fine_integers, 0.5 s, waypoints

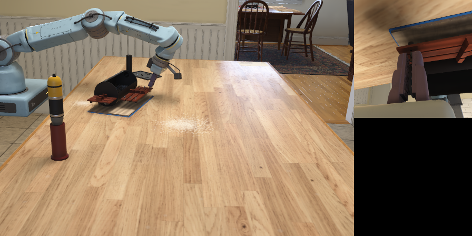R 685 -77 63, -36 8 -93, -22 -98 0, 6. Base. Camera 844 -1648 488, -3 94 -34, 100 4 3
68542,-7725,6337,-30235,3346,5820,582,0,0,0

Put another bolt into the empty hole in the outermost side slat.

68426,-7782,6040,-30168,3322,5686,354,0,0,0
